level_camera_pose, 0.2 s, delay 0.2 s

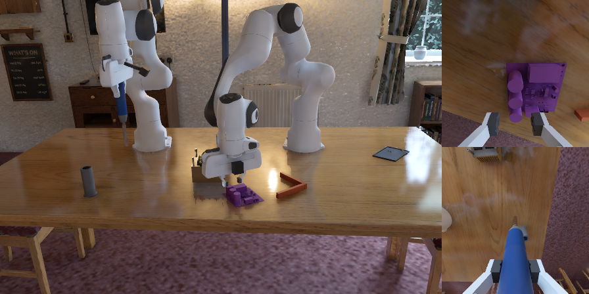R -346 226 1213, 0 100 0, -11 0 -99, 32. L 20 515 1103, 0 100 0, 92 0 40, 40. Camera 585, -1 34 94, 100 4 0
R413557553500600500489500401032 L505629526500600500592500540040

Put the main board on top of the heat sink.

R413556553500600500489500401000 L505638526
